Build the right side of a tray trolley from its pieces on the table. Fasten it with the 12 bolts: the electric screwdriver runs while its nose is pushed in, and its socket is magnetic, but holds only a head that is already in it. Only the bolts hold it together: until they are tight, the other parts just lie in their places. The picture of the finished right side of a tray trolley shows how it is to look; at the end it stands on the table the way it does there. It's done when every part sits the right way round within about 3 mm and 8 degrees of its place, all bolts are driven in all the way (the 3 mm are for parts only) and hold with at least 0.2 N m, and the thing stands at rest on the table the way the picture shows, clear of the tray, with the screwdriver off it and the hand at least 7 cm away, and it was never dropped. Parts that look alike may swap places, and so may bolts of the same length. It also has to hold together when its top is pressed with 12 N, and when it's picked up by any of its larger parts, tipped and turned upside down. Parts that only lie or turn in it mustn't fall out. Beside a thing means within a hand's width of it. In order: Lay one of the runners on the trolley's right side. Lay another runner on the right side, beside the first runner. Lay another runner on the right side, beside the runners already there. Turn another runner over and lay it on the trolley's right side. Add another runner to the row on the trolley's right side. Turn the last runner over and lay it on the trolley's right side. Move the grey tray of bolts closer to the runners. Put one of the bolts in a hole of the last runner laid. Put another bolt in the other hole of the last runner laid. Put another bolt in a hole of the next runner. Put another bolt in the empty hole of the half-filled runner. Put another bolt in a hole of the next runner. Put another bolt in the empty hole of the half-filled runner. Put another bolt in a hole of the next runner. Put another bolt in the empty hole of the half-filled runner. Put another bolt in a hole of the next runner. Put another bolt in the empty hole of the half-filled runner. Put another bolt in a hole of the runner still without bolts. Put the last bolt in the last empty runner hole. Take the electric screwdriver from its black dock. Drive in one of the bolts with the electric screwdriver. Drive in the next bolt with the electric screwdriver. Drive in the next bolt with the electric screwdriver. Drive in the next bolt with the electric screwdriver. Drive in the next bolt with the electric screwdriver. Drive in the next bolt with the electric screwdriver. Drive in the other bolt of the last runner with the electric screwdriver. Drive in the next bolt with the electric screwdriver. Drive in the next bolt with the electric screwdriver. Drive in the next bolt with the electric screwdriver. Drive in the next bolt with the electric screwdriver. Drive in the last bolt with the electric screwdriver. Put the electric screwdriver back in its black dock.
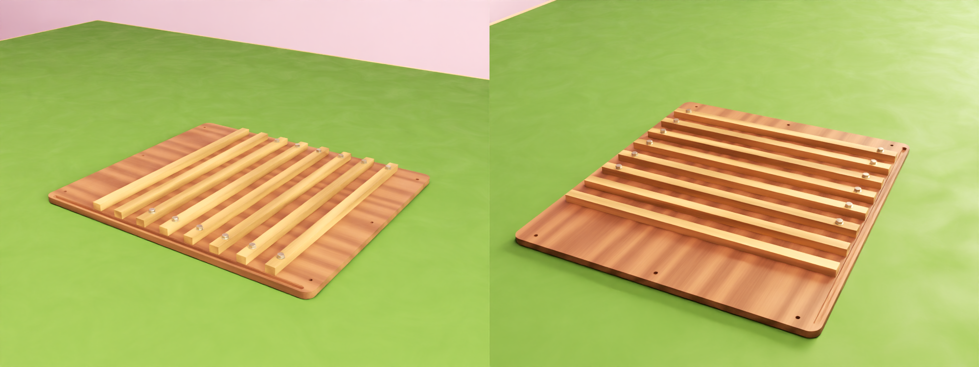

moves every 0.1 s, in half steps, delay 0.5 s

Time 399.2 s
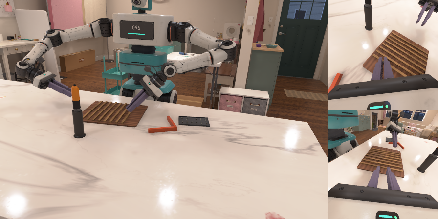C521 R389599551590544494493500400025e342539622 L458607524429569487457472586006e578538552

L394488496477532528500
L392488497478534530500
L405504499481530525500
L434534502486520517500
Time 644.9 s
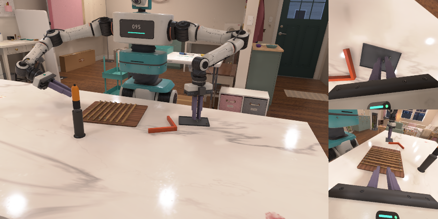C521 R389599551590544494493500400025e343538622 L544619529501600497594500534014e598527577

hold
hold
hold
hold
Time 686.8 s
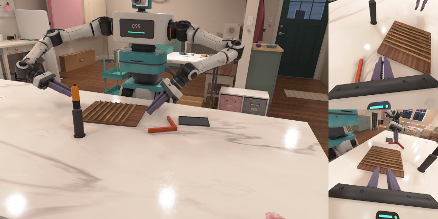C521 R389599551590544494493500400025e343538622 L482607518429570489468482593006e591539568

L408494502483522531500
L440524502490514520500
L473544500495506510500
L491538499497502503500
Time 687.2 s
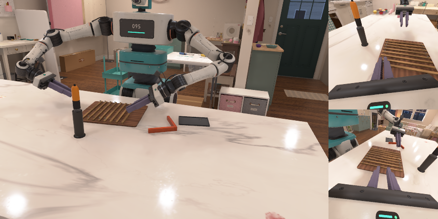C521 R389599551590544494493500400025e343538622 L456604518410544499494490599006e576559562

L498522501
L500514500
L500512500
hold
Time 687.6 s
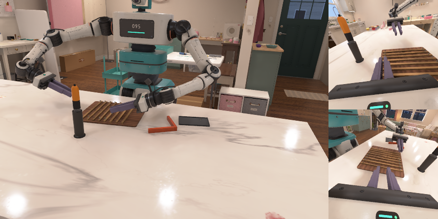C521 R389599551590544494493500400025e343538622 L442608518405529506506498600006e561572562

hold
hold
L500500500
hold
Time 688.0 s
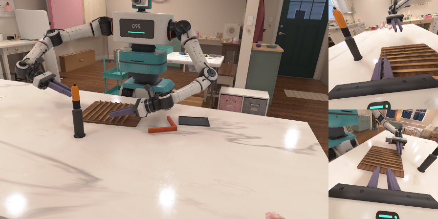C521 R389599551590544494493500400025e343538622 L441612518405529506506499600006e560574563

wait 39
L500502500
L500504500
L500506500
hold
L498502501
L498502501
hold
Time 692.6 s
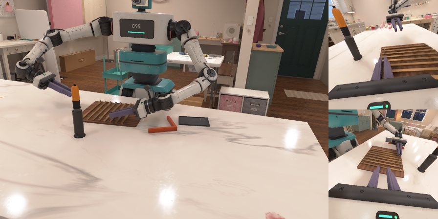C521 R389599551590544494493500400025e343538622 L441612518405529506506499600006e559574563

hold
L500502500
hold
L500504500
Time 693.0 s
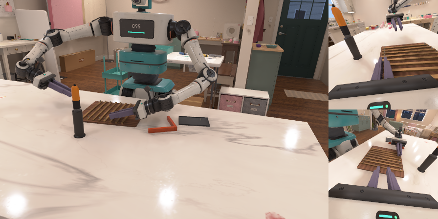C521 R389599551590544494493500400025e343538622 L441613518405529506506499600006e559574563

L498504501
hold
L500502500
hold
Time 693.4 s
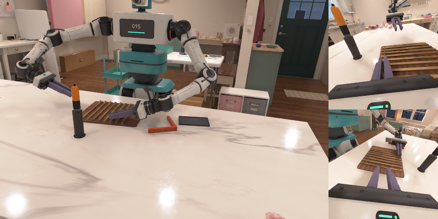C521 R389599551590544494493500400025e343538622 L441613518405529506506499600006e559575563

hold
hold
hold
hold
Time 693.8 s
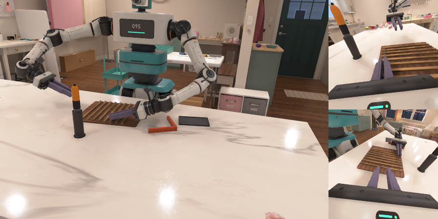C521 R389599551590544494493500400025e343538622 L441614518405529506506499600006e558575563

hold
hold
hold
hold
hold
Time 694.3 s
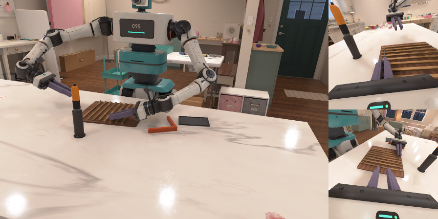C521 R389599551590544494493500400025e343538622 L441614518405529506506499600006e558575564

hold
hold
hold
hold
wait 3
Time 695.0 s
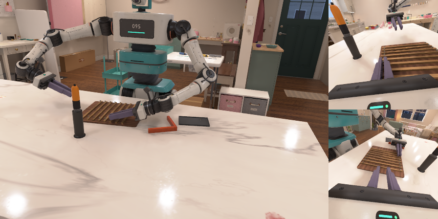C521 R389599551590544494493500400025e343538622 L441614518405529506506499600006e558575564

hold
hold
hold
hold
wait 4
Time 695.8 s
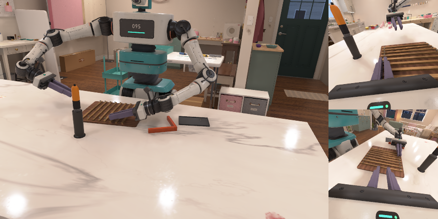C521 R389599551590544494493500400025e343538622 L441614518405529506506499600006e558575564

hold
hold
hold
hold
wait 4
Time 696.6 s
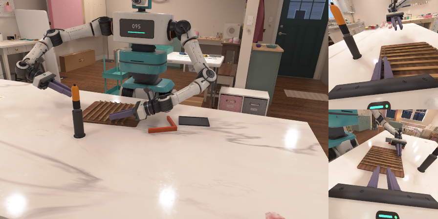C521 R389599551590544494493500400025e343538622 L441614518405529506506499600006e558575564

hold
hold
hold
hold
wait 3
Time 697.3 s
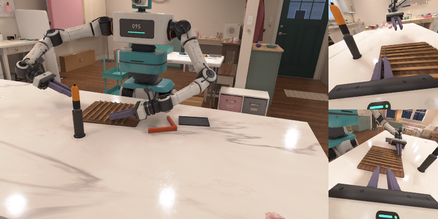C521 R389599551590544494493500400025e343538622 L441614518405529506506499600006e558575564

hold
hold
hold
hold
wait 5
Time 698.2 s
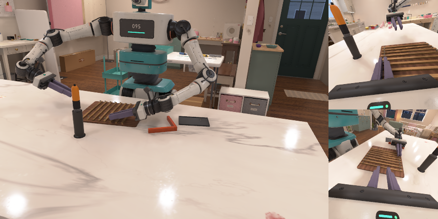C521 R389599551590544494493500400025e343538622 L441614518405529506506499600006e558575564

hold
hold
hold
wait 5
L500500500500500500514
